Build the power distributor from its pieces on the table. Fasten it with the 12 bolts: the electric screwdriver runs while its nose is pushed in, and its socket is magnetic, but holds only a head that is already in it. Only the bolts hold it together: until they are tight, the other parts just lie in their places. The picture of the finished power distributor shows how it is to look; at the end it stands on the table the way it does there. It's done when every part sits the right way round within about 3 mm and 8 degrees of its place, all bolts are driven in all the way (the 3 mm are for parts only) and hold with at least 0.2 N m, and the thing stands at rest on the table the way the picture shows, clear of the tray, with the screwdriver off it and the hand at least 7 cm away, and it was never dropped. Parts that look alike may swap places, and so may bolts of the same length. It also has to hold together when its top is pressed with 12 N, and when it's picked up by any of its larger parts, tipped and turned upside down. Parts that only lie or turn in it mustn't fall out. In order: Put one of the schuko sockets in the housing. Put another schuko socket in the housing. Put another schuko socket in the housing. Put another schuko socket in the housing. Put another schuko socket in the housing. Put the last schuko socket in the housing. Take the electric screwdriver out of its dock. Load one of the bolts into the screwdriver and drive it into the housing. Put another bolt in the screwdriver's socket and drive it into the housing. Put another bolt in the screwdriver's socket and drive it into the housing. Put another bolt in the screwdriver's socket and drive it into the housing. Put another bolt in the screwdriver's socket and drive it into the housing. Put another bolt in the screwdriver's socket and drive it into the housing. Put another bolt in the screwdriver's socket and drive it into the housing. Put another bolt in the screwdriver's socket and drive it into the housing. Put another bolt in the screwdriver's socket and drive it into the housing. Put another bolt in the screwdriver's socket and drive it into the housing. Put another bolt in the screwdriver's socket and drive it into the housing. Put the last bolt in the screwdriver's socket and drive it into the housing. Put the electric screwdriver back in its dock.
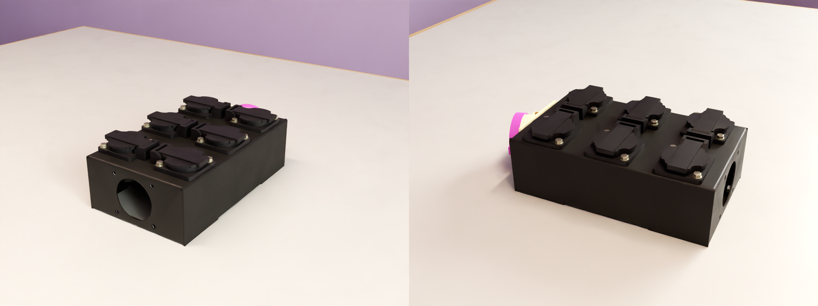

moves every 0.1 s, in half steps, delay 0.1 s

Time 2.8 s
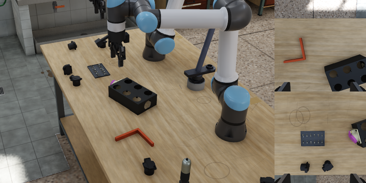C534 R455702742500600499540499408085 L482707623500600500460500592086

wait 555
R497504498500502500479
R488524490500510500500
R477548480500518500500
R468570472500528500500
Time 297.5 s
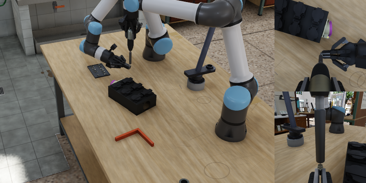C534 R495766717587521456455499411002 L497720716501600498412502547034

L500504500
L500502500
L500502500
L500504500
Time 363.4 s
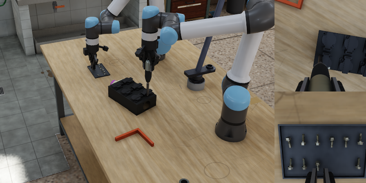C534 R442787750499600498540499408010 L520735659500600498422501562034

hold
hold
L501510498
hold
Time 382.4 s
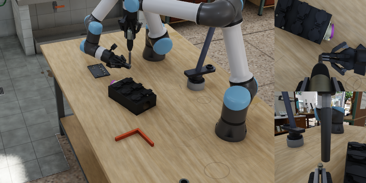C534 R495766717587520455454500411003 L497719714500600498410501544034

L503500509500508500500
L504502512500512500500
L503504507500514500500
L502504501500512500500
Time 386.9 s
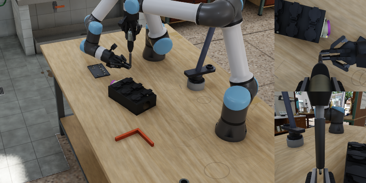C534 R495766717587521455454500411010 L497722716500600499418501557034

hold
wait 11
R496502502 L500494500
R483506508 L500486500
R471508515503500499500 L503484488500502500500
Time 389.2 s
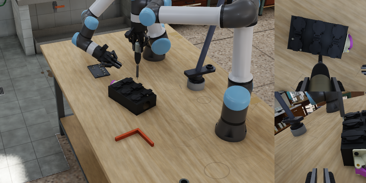C534 R480770727583542463448534421010 L507725686500600499421501561034

R477508521535510509500
R476506518533512507500
R478506519533514507500
R478506519532514509500
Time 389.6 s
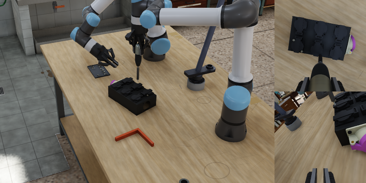C534 R475772732578554468440550438010 L507727686500600498421501561034

R475506520532516509500
R475506520532516509500
R479506517529518510500
R482506517529518510500
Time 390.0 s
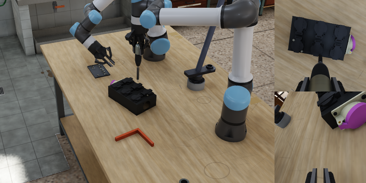C534 R470773736570566473430558459010 L507727686500600498421501561034

R481506518529520510500
R479506517528522511500
R480506516527522513500
R480504516527522513500
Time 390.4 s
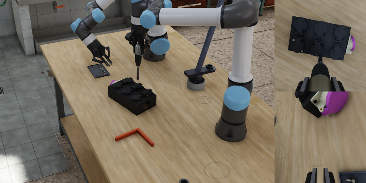C534 R465775740561576478420559484010 L507727686500600498421501561034

R479504517526524512500
R478506519524524511500
R481504518523526513500
R482504517523526513500
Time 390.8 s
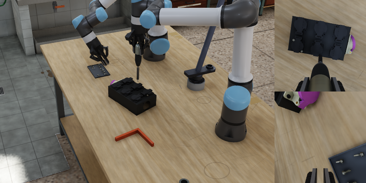C534 R461776744550584482416553510010 L507727686500600498421501561034

R480504516522526514500
R480504516520526513500
R482504517520528513500
R481504518519530515500
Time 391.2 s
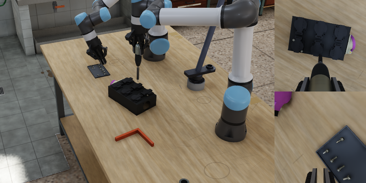C534 R457777747539591487416541535010 L507727686500600498421501561034

R479504517519530515500
R479506517517530514500
R482506517515530514500
R482506517513530516500
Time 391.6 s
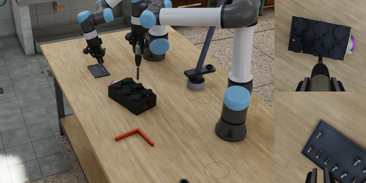C534 R452778751527596491423527558010 L507727686500600498421501561034

R480506516513530516500
R480506516513532516500
R482506517512532515500
R480506516511532517500
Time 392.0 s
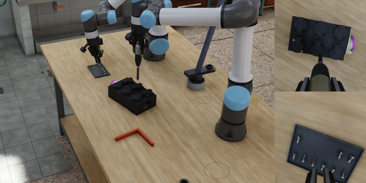C534 R448779755514599495438513577010 L507727686500600498421501561034

R480510516509532515500
R481516514509530515500
R485526512507526514500
R490532508505518510500
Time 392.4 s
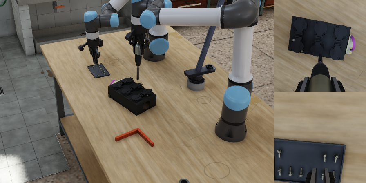C534 R444782758503600499456502590010 L507727686500600498421501561034

R496530507
R499522502501502503500
hold
hold
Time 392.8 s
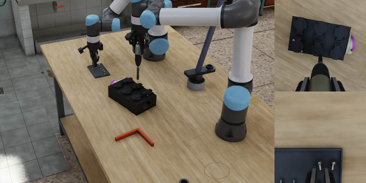C534 R443787758500600500460500592010 L507727686500600498421501561034

R500500500
hold
hold
hold
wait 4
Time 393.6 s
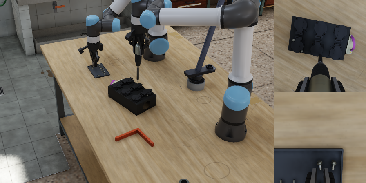C534 R443787758500600500460500591010 L507727686500600498421501561034

hold
hold
hold
hold
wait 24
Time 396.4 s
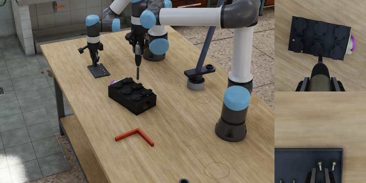C534 R443787758500600500460500591010 L507727686500600498421501561034

hold
hold
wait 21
L500500500
L501504503
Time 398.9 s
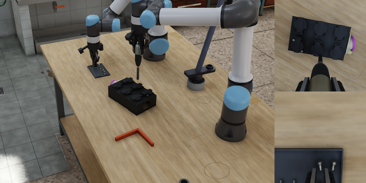C534 R443787758500600500460500591010 L507727686500600498421501561034

L499510504
L501512503
L502510501
L500508500
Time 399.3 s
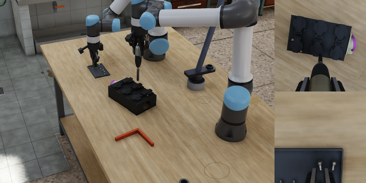C534 R443787758500600500460500591010 L508730687500600498421501561034

L500508500
L500508500
L500506500
L500504500
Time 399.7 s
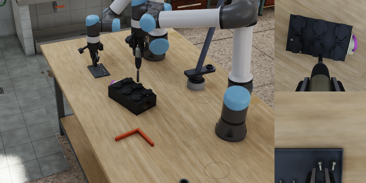C534 R443787758500600500460500591010 L508732687500600498421501561034

L500502500
L500500500
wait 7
L500500500
L500504500
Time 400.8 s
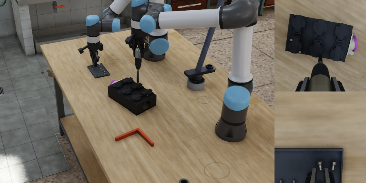C534 R443787758500600500460500591010 L508732687500600498421501561034

L500510500
L500512500
L500512500
L500512500
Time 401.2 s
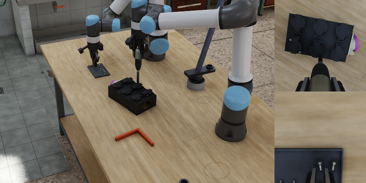C534 R443787758500600500460500591010 L508734687500600498421501561034

L500510500
hold
L501510498
L501510498501502503500
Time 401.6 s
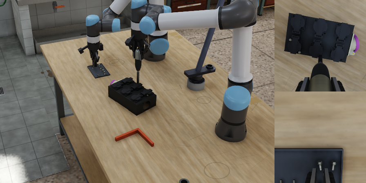C534 R443787758500600500460500591010 L508734687501600498421502561034

hold
L500510500
hold
L500510500
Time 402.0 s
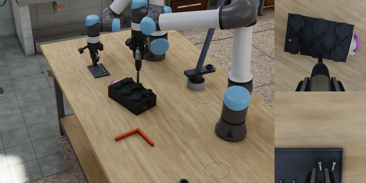C534 R443787758500600500460500591010 L508735687500600498421501561034

hold
L500512500
hold
hold
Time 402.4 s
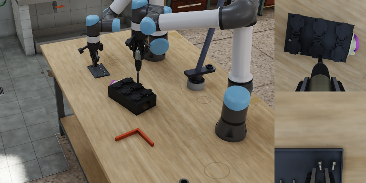C534 R443787758500600500460500591010 L508735687500600498421501561034

hold
hold
hold
hold
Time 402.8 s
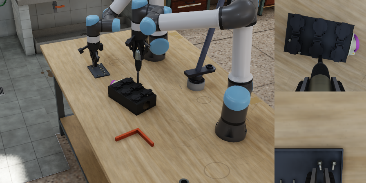C534 R443787758500600500460500591010 L508735687500600498421501562034

L500510500
hold
L500510500
hold
